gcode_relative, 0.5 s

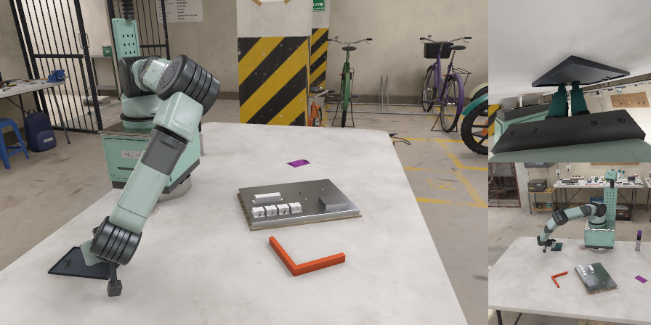R 35 -371 781, -64 51 -57, -62 -78 -1, 12. Camera 550 -932 1271, -25 89 -37, 97 26 -2

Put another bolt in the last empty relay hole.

G91 G1 X0.1 Y0.2 Z0.0 A0.0 B0.0 C0.0 S5.0
